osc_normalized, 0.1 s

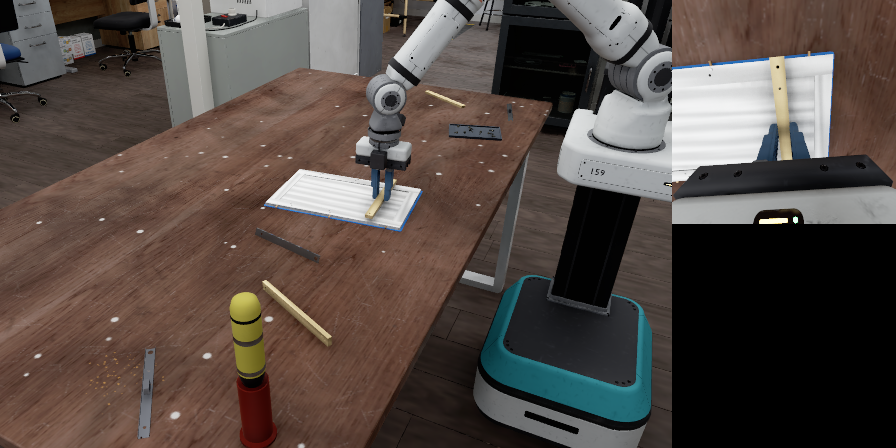R 408 -462 28, 0 0 -100, -9 100 0, 16. Base. Camera 1450 -61 603, -77 -38 -51, -44 90 0

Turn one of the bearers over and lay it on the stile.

[0.000, 0.000, -0.006, 0.000, 0.000, 0.000, 1.00, 0.000, 0.000, 0.000]
